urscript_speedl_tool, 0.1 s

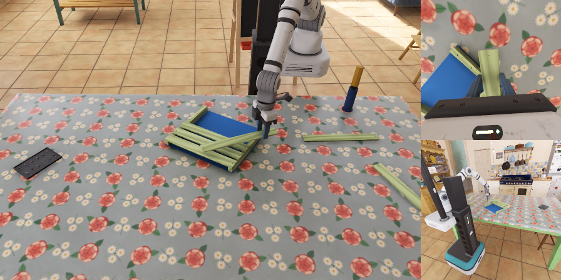R 199 825 1040, 0 100 1, 35 1 -94, 39. Base. Camera 1672, 0 64 77, 100 0 0

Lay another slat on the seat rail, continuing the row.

speedl(in_tool([-0.075, -0.064, 0.008, -0.02, 0.06, 1.14]), a=5)
rq_move(200)
set_base([0.000, 0.000, 0.00])
